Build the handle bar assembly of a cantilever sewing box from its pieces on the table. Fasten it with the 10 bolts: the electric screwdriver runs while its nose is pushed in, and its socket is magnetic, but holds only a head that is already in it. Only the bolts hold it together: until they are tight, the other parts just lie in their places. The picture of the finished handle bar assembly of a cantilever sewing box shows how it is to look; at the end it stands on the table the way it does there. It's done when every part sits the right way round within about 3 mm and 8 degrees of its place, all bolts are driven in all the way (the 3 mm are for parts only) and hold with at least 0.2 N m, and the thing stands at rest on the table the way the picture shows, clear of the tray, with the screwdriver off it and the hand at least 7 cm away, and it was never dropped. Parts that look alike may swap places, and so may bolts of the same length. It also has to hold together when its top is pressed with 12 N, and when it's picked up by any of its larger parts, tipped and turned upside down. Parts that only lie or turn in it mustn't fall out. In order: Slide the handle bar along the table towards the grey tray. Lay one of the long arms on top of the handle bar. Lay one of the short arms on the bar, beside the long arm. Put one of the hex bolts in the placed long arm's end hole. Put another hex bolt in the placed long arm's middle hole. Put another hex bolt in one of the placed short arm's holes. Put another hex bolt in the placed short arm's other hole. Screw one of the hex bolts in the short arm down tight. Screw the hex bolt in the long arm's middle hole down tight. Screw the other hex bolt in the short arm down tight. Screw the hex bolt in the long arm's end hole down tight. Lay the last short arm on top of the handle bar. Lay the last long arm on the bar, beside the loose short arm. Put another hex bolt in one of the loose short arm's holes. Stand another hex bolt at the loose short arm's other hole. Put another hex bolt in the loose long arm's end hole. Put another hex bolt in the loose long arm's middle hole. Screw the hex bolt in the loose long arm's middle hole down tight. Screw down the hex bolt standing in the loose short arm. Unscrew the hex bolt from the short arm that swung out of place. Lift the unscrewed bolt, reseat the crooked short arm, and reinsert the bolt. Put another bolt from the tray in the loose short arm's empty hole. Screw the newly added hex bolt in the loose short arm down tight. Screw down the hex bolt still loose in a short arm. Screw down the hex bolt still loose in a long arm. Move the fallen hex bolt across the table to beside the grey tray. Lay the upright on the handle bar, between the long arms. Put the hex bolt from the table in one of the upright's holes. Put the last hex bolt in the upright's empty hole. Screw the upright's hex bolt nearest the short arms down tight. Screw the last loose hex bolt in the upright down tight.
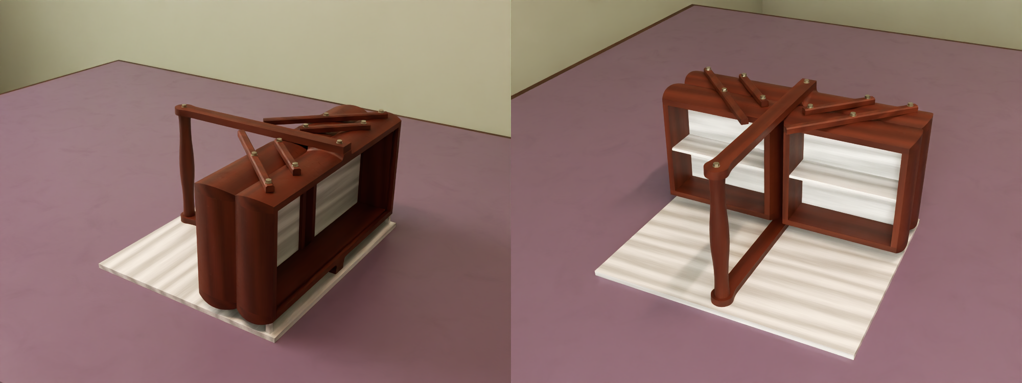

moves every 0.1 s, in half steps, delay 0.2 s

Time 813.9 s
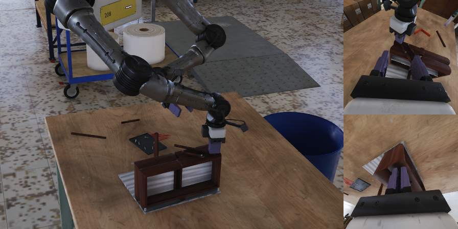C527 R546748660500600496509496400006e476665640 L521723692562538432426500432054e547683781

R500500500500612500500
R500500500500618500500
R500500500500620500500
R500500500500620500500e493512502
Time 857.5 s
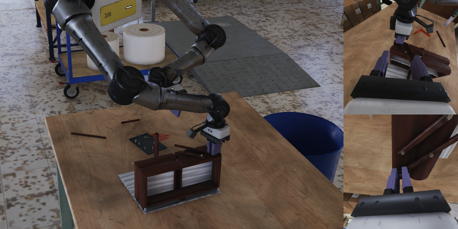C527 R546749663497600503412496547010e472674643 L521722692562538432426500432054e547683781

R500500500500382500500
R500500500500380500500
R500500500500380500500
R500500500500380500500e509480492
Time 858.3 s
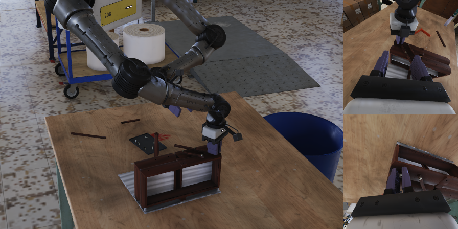C527 R545749660498600496474496404010e475667641 L520723692562538432426500432054e547683781

R500500500500424500500
hold
hold
hold
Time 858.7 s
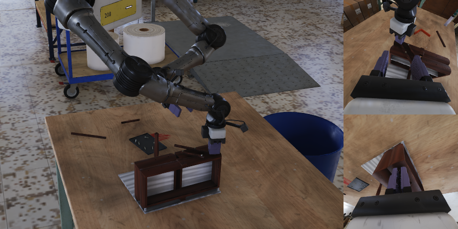C527 R546749660500600496518496402006e476666640 L521723692562538432426500432054e547683781

hold
hold
hold
hold
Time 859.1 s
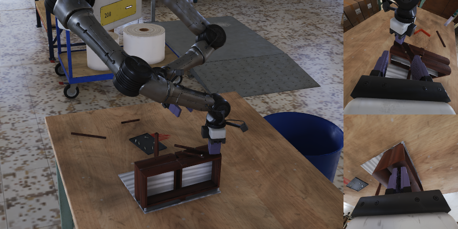C527 R546749660500600496518496402006e476666640 L521723692562538432426500432054e547683781

hold
hold
hold
hold
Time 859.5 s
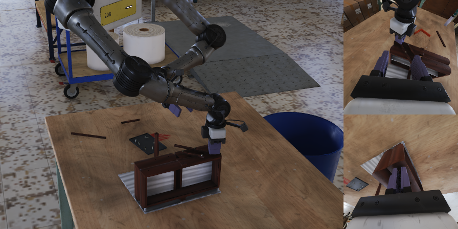C527 R546749660500600496518496402006e476666640 L521723692562538432426500432054e547683781

R502502501500526500500e502498501
R502502501500574500500
R502502501501606498500
R502502501501618498500
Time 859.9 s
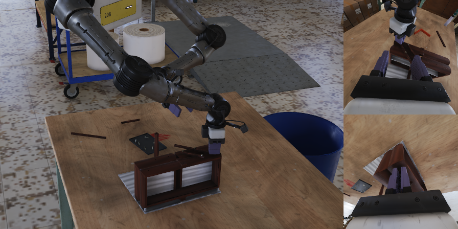C527 R546749660498600496482496402006e476666641 L520723692562538432426500432054e547683781

R502502501500620500500e493512505
R502502501500620500500
R500502500500620500500
R500502500501620498500
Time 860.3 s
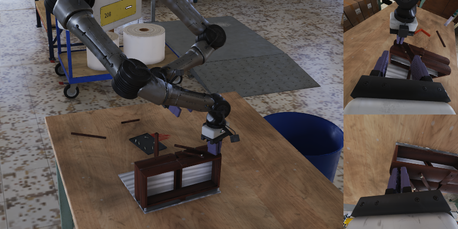C527 R545749661496600498418496443006e475669641 L520723692562538432426500432054e547683781

R498502499500620500500
R498502499500620500500e493514508
R498502499500620500500
R499502502500620500500
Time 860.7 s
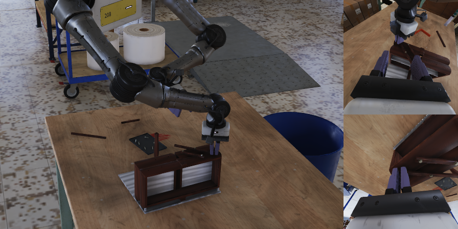C527 R546749663497600502404496528006e472673643 L521722692562538432426500432054e547683781

R497502500499620502500
R497502500500620500500
R497502500500618500500e492516509
R497502500500618500500
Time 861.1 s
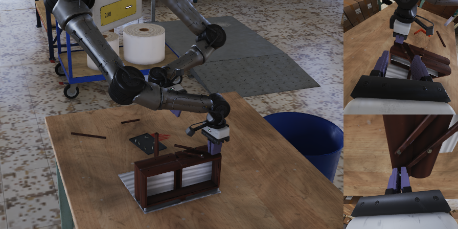C527 R548749663500600504473496596006e470677645 L521723692562538432426500432054e547683781

R499502502500620500500
R499502502500620500500
R499502502502620501500
R499502502500620500500e493518517
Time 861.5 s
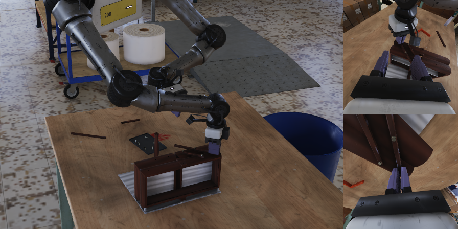C527 R549749662503600503549496587006e469681649 L521723692562538432426500432054e547683781

R499502502500618500500
R499502502501618498500
R500502500500620500500
R502502501500620500500e497516524
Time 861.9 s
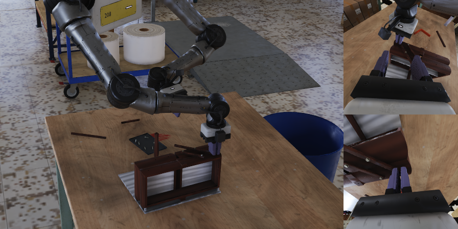C527 R549749660504600500600496505006e467685653 L521722692562538432426500432054e547683781

R500502503500620500500
R499502502500618500500
R499502502500564500515
R500502500501470498504
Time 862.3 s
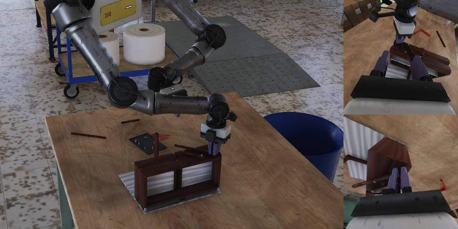C527 R547749659502600497569496428006e466689659 L521723692562538432426500432054e547683781

R500500500500404500500
R500500500500382500500e507478468
R500500500500380500500
R500500500500380500500
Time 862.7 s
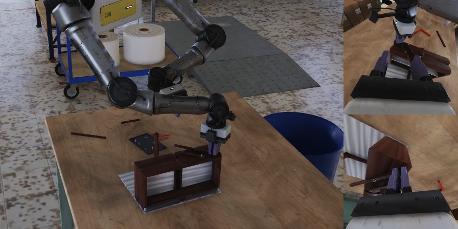C527 R548749660504600499599496487010e467687655 L521723692562538432426500432054e547683781

R500500500500380500500
R501500498500380500500e508476475
R500500497500382500500
R500500497500382500500
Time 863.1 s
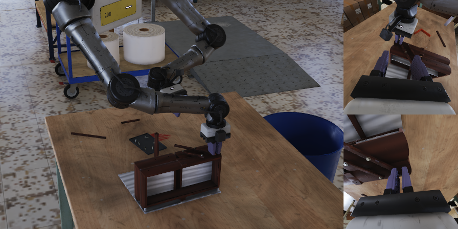C527 R549749662504600502572496570010e468683650 L521723692562538432426500432054e547683781

R499500502502380501500
R500500500500380500500
R500498500500380500500e510476482
R500500500500380500500
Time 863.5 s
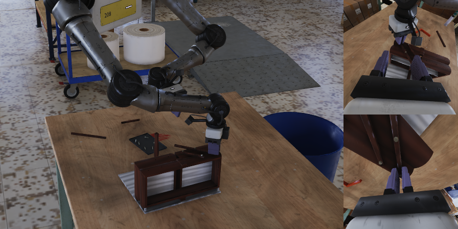C527 R548749663501600504501496600010e470679647 L521723692562538432426500432054e547683781

R500498500500382500500
R500500500500382500500
R500500500500380500500
R500500500500380500500
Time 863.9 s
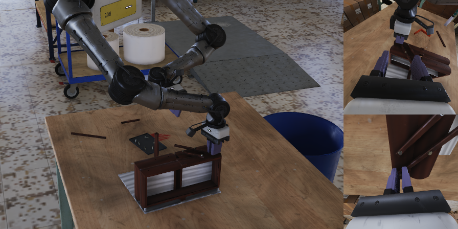C527 R546749663497600503416496555010e471674644 L520723692562538432426500432054e547683781

R500498500500380500500e512478489
R500500500500382500500
R501500498500382500500
R500502500500380500500
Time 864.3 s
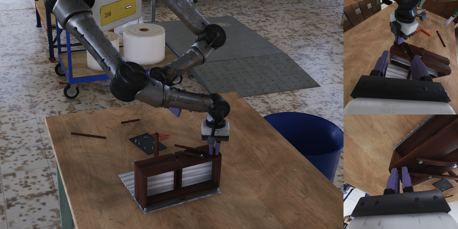C527 R545749662496600500402496479010e474670642 L521723692562538432426500432054e547683781

R500500500500380500500
R501500498500380500500
R501500498500380500490e512482495
R500500500500382500500
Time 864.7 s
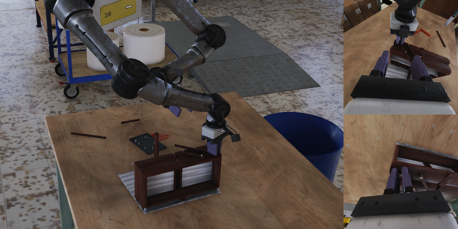C527 R546749660498600497466496406010e475668641 L520723692562538432426500432054e547683781

R500498500500408500500
R498500499500454500500
R500500500
hold
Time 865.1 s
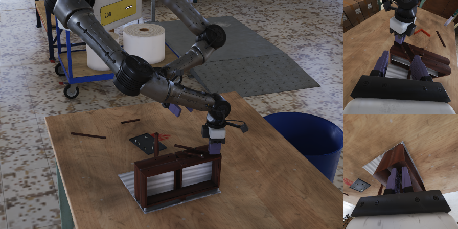C527 R546749659500600496518496402006e477665640 L520722692562538432426500432054e547683781

hold
hold
hold
hold
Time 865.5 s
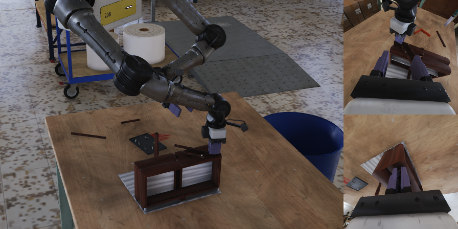C527 R546749659500600496518496402006e477665640 L521723692562538432426500432054e547683781

hold
hold
hold
hold
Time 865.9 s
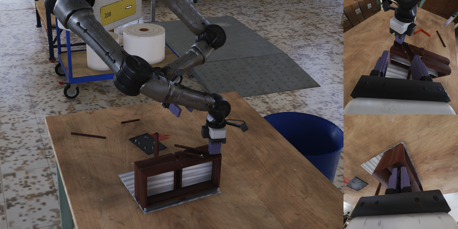C527 R546749659500600496518496402006e477665640 L520723692562538432426500432054e547683781

R500502500500530500500
R500502500500578500500
R500502500500608500500e495510503
R499504502500616500500
